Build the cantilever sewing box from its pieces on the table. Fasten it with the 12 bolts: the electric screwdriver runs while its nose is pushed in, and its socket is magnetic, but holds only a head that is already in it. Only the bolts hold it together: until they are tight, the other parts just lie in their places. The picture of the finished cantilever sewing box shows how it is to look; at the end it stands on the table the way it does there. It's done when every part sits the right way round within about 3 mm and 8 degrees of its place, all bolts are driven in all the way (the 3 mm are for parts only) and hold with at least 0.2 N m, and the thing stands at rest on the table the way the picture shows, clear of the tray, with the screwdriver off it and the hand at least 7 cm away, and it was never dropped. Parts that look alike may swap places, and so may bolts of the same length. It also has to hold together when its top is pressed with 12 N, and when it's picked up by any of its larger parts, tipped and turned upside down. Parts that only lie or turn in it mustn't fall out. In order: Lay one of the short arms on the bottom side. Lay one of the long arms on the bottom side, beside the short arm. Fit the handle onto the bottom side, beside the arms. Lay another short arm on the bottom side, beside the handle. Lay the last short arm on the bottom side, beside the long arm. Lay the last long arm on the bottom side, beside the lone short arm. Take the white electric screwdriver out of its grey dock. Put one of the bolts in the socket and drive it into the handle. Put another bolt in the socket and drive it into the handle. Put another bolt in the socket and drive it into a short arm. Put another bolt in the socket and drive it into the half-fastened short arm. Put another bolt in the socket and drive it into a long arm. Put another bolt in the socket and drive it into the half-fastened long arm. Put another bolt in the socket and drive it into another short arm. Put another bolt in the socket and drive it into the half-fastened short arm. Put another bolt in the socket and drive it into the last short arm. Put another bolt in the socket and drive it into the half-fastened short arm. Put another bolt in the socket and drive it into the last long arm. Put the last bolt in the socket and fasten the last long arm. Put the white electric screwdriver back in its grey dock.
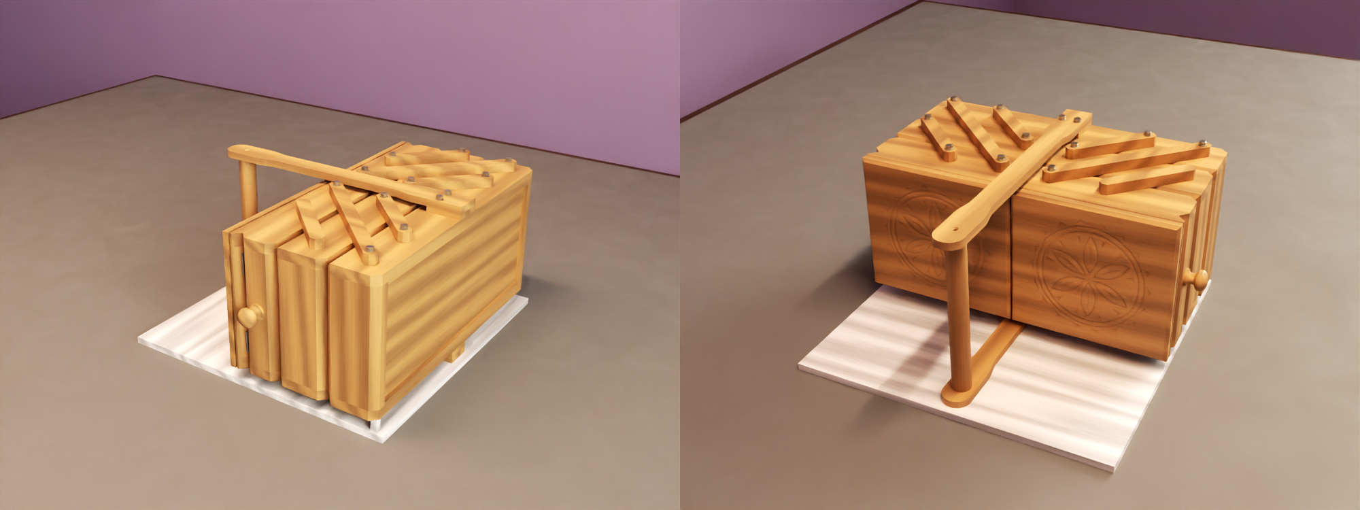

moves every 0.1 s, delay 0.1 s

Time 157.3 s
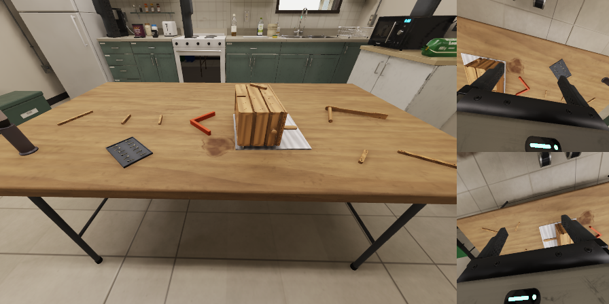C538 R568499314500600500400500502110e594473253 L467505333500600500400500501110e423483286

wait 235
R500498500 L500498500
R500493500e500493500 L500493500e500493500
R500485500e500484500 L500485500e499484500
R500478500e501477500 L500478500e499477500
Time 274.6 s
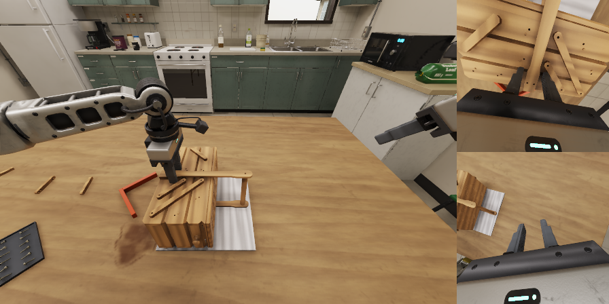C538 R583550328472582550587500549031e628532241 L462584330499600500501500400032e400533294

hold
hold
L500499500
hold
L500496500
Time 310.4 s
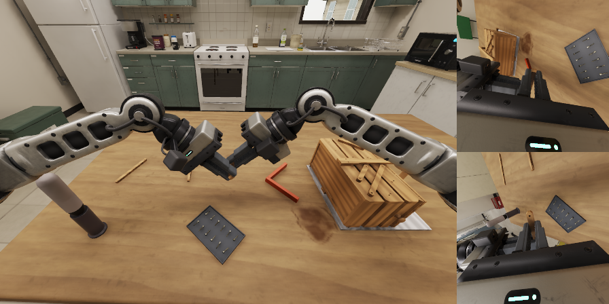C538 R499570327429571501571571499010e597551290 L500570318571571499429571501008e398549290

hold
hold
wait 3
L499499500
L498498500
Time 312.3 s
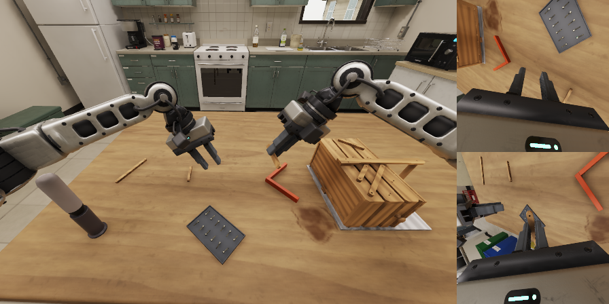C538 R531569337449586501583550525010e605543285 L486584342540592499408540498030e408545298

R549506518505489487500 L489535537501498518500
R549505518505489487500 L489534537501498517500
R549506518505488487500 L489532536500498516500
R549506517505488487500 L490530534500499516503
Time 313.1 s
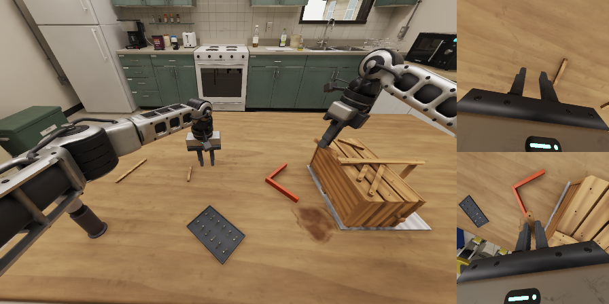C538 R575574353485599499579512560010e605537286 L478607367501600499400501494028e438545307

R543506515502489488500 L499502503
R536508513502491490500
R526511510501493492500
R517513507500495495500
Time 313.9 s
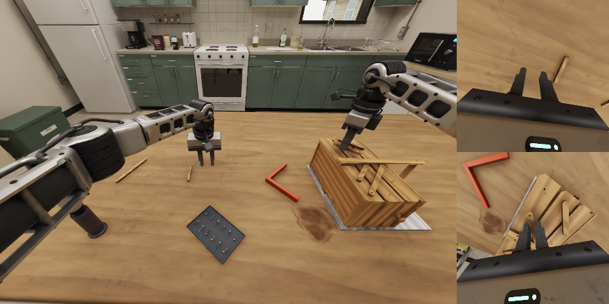C538 R591581359500600500570500571010e603536288 L478608367500600501400500495028e438545307

R500501500
hold
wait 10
R500501500
hold
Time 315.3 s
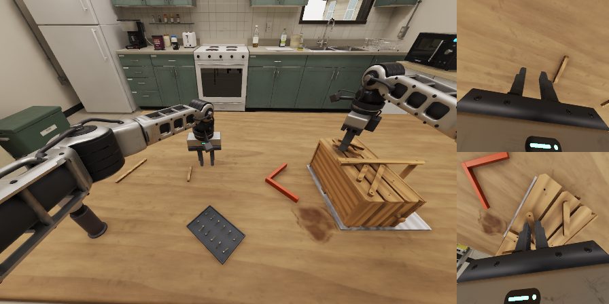C538 R591582359500600500570500571010e603537288 L478608367500600500400500495028e438545307

R500502500
R501504500
R501505500
R501505500
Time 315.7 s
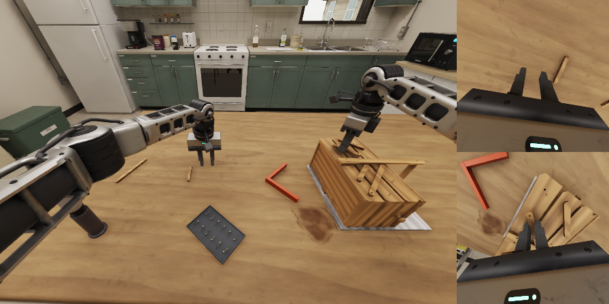C538 R591583359500600500570500571010e603537288 L478608367500600500400500495028e438545307

R500504500
R500503500
R500503500
R500503500
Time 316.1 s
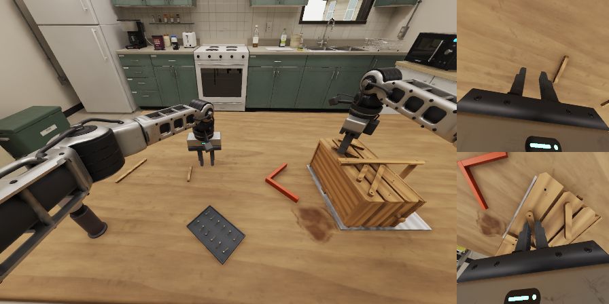C538 R591585359500600500570500571010e603538288 L478608367500600500400500495028e438545307

R500503500
hold
R500501500
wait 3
R500501500500500500515
R500501500500500500509
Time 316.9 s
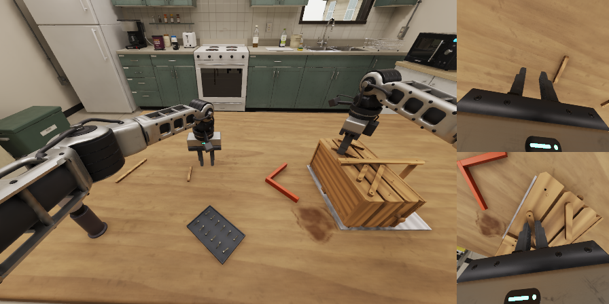C538 R591585359500600500570500571010e603538288 L478608367500600501400500495028e438545307

hold
hold
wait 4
R500499500
R500494500
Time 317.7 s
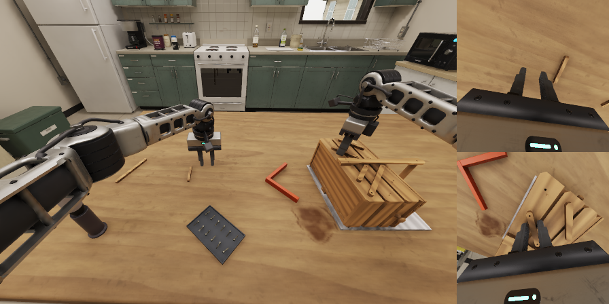C538 R591585359500600500570500571019e603538288 L478608367500600500400500495028e438545307

R500488500500500500509
R500482500
R500478501500500500505
R500480500
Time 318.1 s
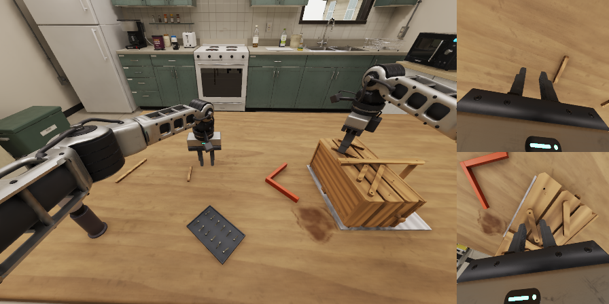C538 R591580359500600500570500571033e603535288 L478608367500600500400500495028e438545307

R499484500
R499491500
hold
hold
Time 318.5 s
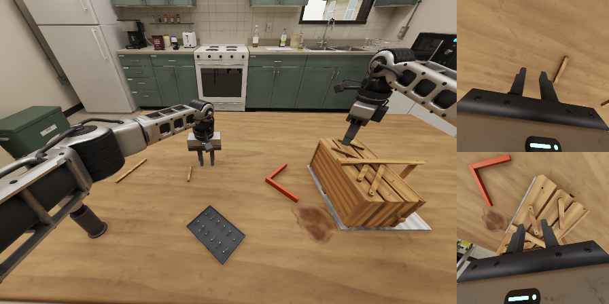C538 R591574359500600500570500571033e602533289 L478608367500600500400500495028e438545307

hold
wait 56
L498501500
L494502502
L489504504500500501503
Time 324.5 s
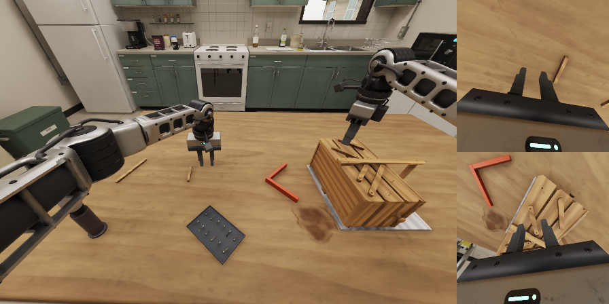C538 R591574359500600500570500571033e602533289 L476608368500600501400500495028e438545307

L483506506
L477508507500500500495
L473510509
L473511509
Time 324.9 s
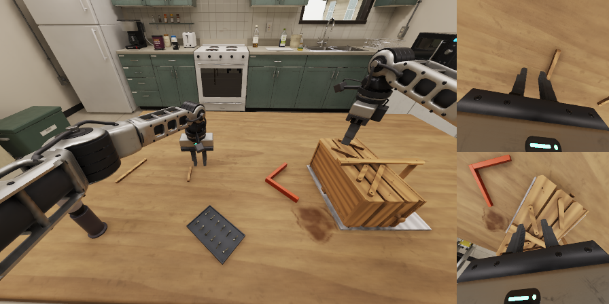C538 R591574359500600500570500571033e602533289 L467611371500600500400500495025e436546306

L477512508500501500500
L482512506
L489512504
L494512502
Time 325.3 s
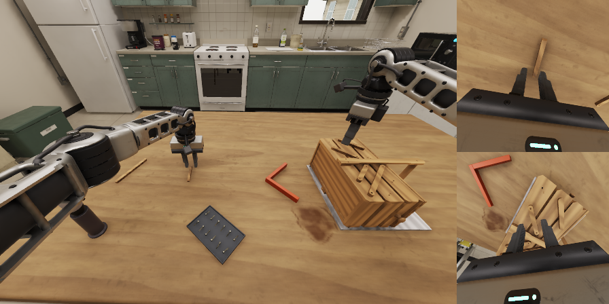C538 R591574359500600500570500571033e602533289 L459616373500600500400500495025e436548306

L498510501
L499507501
L500504501
L500503500
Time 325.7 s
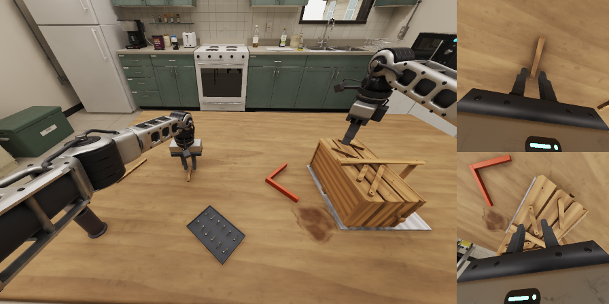C538 R591574359500600500570500571033e602533289 L459620374500600500400500496025e438550306

hold
hold
L500500500500500500475
hold
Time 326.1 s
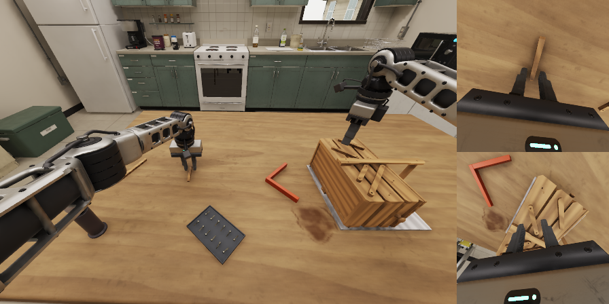C538 R591574359500600500570500571033e602533289 L459620373500600500400500495016e438550306

hold
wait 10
L500499500
R498500499500501501500 L500498500
R493500497500502502500 L501494500500499500500
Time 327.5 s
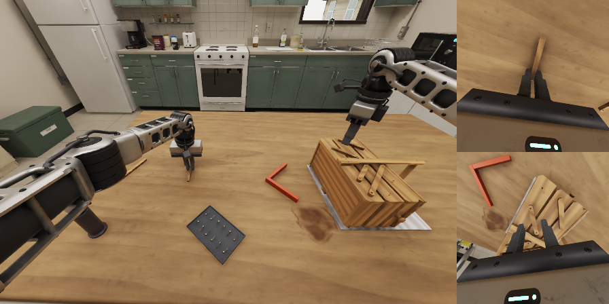C538 R591574359500600500571500571033e602533289 L459620373500600500400500495008e438550306

R486499495500504504500 L502489499500498500500
R476497491500506506500 L503482497499495499500
R467496488500509509500 L504476493499489497500
R460496485499511511500 L508472488499481495500
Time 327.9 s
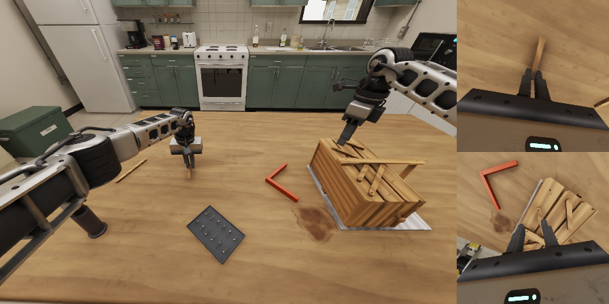C538 R583573356493600501575505566033e604535287 L460614373501600500401501490008e433547306

R455496484498512512500 L512470483498474493500
R453495483497512512500e504504495 L516471480496468491500
R453494483497512513503 L517473477495464491500
R453494483497512513500 L518475475494461490500
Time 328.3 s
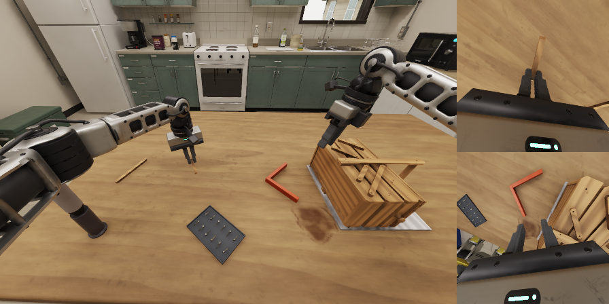C538 R562572348474597501584522549036e606539285 L466602364513599499417511445008e420544304

R453494483496512513496 L518477474492461490500
R453494484495512513500 L518478475490461490500
R452494484495512513500 L519479475489462490500
R452494483494511513500 L519480476488462490500
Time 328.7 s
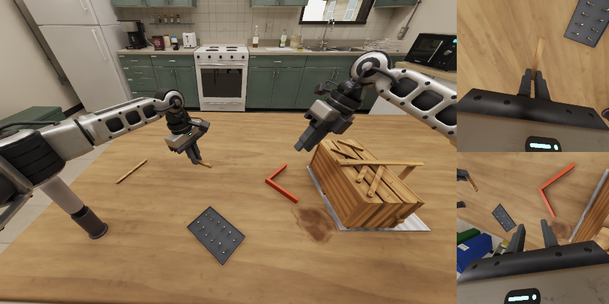C538 R544570342459591501586538534032e606542285 L473593355526597499455511411008e411544300

R453494483494511513500 L518480476487462491500
R454494483494511513500 L518480476485463491500
R454494483493510513503 L518481475484464490500
R456494484493509512500 L518482475482464490500
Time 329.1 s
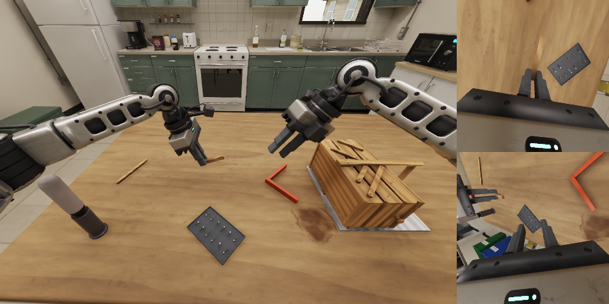C538 R524567334443582501581556516032e604546286 L481584344540592499509495401008e405545297

R460494486493509511496e494506505 L518484475481464491500e489499494
R468495489494507509500 L519485476480465491500
R476497492496505507500 L518485475478466490500
R485498495498503505500 L518485476477467490500
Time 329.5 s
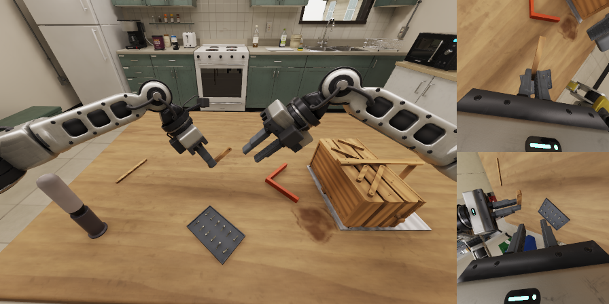C538 R507564328431572501572569500031e601547288 L490576332555583499557461428008e401544294

R493500497 L518487476476468491500
R498500499 L518489476476471491500
L516492478477473492500
L512495482481478493500
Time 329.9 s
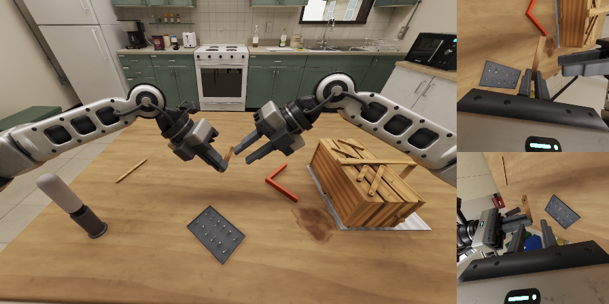C538 R505564328429571502571571499031e601548288 L497571324565576498572437469008e398545292

L510497486485483495500
L506499491490489497500
R500500500499500500500 L503500496495495498500
L501501499498498499500
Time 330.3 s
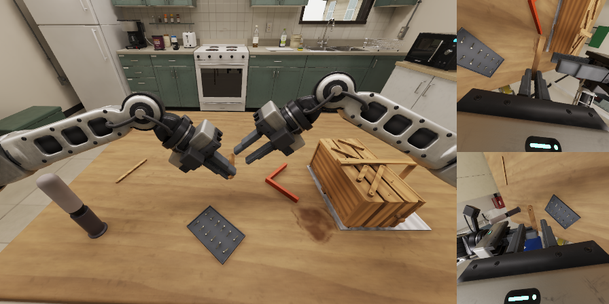C538 R505564328429571501571571499031e601548288 L500570318570571499571430498008e397546290

R500500500500500500500
hold
hold
hold
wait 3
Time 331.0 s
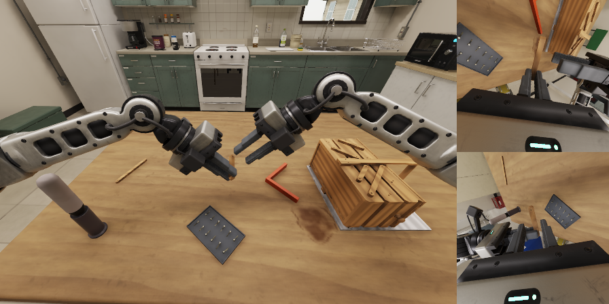C538 R505564328429571501571571499031e601548288 L500570318571571499571429499008e397546290

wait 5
R499501500500500500503
R497504500
R494506500500500500491
R492509500
R490511501500500500497
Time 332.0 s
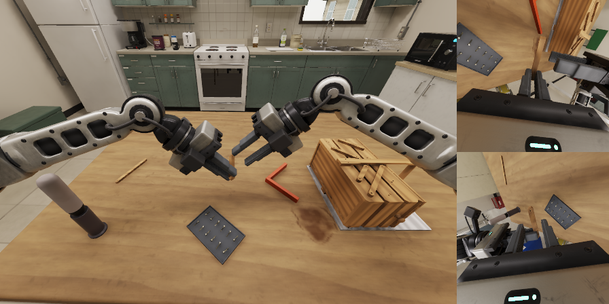C538 R503566328429571501571571499025e600549289 L500570318571571499571429499008e397546290

R490511501
R491509500
R494506500
hold
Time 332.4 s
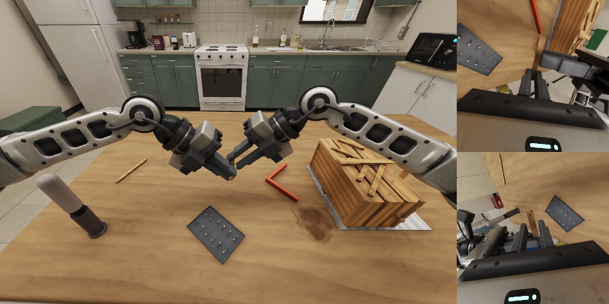C538 R500570328429571501571571499023e597551290 L500570318571571499571429499008e397546290

R499501500
R500500500500499500477
hold
R500500500
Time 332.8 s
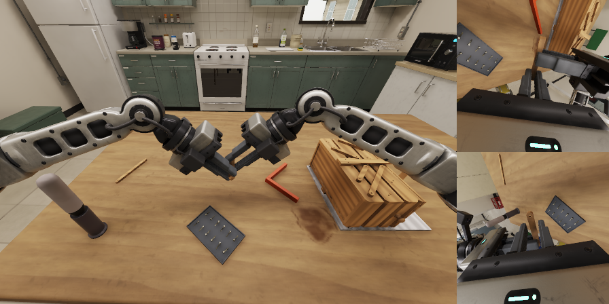C538 R499571328429571501571571500011e597551290 L500570318571571499571429499008e397546290

hold
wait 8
L500500500500500500514
L500500500500500500513
hold
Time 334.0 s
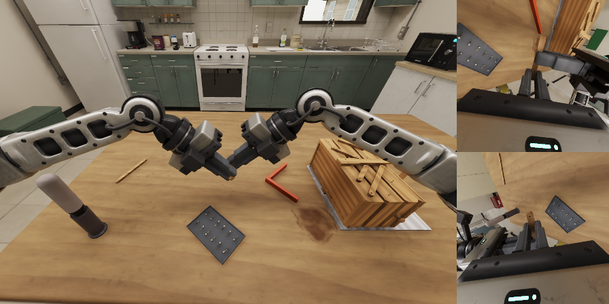C538 R499571328429571501571571500010e597551290 L500570318571571499571429499021e397546290

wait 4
L499499500
L497497500
R502498500 L493493500
R505495500 L489490501
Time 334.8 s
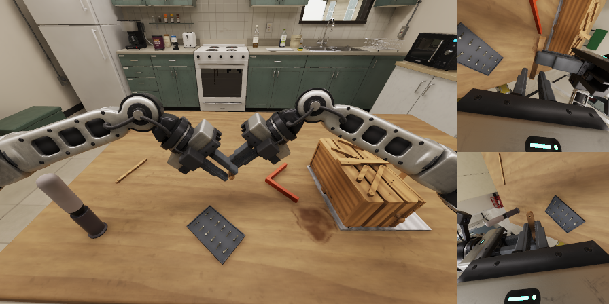C538 R500570328429571500571571500010e597551290 L499569318571571499571429499021e396545290

R512491499502498499500 L482487501502501501500
R519488498505495498500 L475485502504501502505
R528487498509490495500 L468485503507501503500e480486483
R536488498513484493500 L462487505510502505500
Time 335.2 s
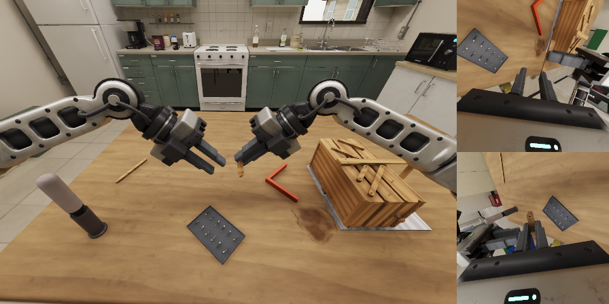C538 R508566327432573501573568510010e601548288 L489563319569572502572431494026e389541285

R543491497517479491500 L457490507513503507500
R548494496520475489500 L455492508514503508500
R551497495520471488500 L453493508515503509500
R552499496520469488500 L452493508515504510503
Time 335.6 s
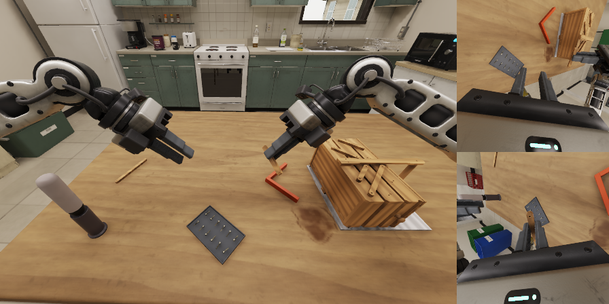C538 R527563326443582500570548553010e609544281 L470559322561578515579443478026e380537273

R553501496519468488500 L452494508515504510500
R554502495518467487500 L453494508515504510505
R554504495516466487500 L452494507514504511500
R554505496514466487500 L452492508513504512500
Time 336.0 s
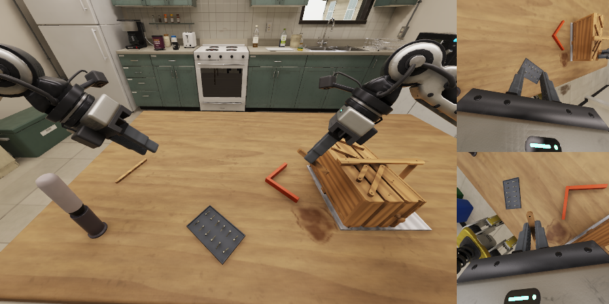C538 R553564324461592499536516592010e616541273 L447556325548582531585464461031e374535261

R554507496513465487500 L452492508513504512500
R553508496512464487500 L452492509513504512500
R553509496510464488500 L454493508512504512500
R553510496508464488500 L458493507511503512500
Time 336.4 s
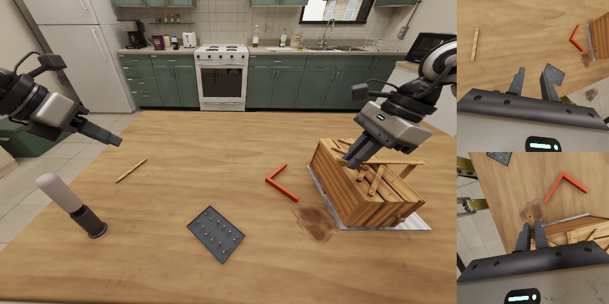C538 R573567322476597500492498600010e621540265 L429553328538583542587485452031e370533250

R553512496506464488500 L466494505508502510500
R551514496505465488500 L475496503506502507500
R546516497503469489500 L485498502503502504500
R539518497502473491500 L493499501502501502500
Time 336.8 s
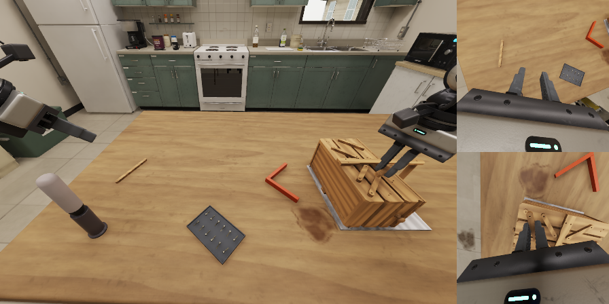C538 R595572321493600499445497584010e624539257 L418551330530582549586499449031e369532244

R527519498501481494500 L498500501
R517519499501488496500
R508516500501494498500
R503512500
